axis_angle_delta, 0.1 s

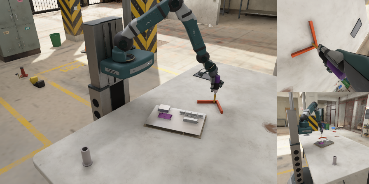R 541 358 141, 86 -1 -50, -36 68 -64, 0, tips 73 91 79, 22 54 86, 5 44 73. Base. Camera 968 -932 815, -58 66 -48, 77 64 -4

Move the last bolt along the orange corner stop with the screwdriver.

position: 0.0 0.1 0.0; rotation: -0.31 0.90 -0.29 0.2; thumb: -0.9 0.5 0.1; index: 0.0 -0.2 -0.5; middle: 0.0 0.1 -0.6
base: 0.0 0.0 0.0
